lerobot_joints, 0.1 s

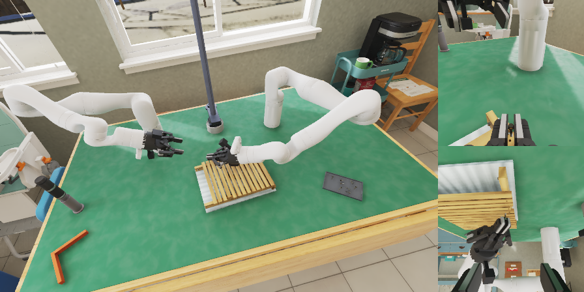R joints -81 70 -86 140 -161 -32 -106, 277 -199 190, 1 87 -50, -100 1 0, 62. L joints -17 83 -63 110 -9 28 113, 301 -68 99, -48 -81 -34, -86 51 1, 6. Camera 908 -96 795, -69 8 -72, 21 97 -10
{"right_j1.pos": -80.7, "right_j2.pos": 70.2, "right_j3.pos": -85.9, "right_j4.pos": 140.4, "right_j5.pos": -160.8, "right_j6.pos": -31.6, "right_j7.pos": -106.0, "right_grip.pos": 73, "left_j1.pos": -17.3, "left_j2.pos": 82.6, "left_j3.pos": -62.7, "left_j4.pos": 109.7, "left_j5.pos": -9.0, "left_j6.pos": 28.3, "left_j7.pos": 112.7, "left_grip.pos": 7}

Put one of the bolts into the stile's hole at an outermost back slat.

{"right_j1.pos": -80.7, "right_j2.pos": 70.2, "right_j3.pos": -85.9, "right_j4.pos": 140.4, "right_j5.pos": -160.8, "right_j6.pos": -31.6, "right_j7.pos": -106.0, "right_grip.pos": 73, "left_j1.pos": -16.6, "left_j2.pos": 84.8, "left_j3.pos": -62.2, "left_j4.pos": 109.1, "left_j5.pos": -8.1, "left_j6.pos": 27.4, "left_j7.pos": 113.8, "left_grip.pos": 0}
